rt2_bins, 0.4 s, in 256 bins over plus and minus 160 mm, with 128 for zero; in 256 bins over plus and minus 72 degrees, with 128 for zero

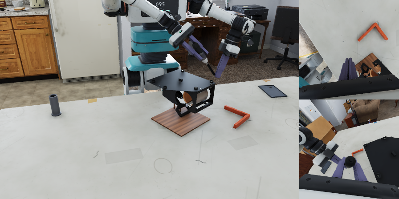R 427 138 269, 59 58 -56, 27 -80 -54, 30. L 428 229 159, -4 -27 -96, 99 -14 0, 2. Base. Camera 1528 -378 659, -86 20 -47, 23 97 0

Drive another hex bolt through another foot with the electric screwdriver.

0 128 126 128 129 136 117 253 128 128 128 128 128 128 255 128 128 128
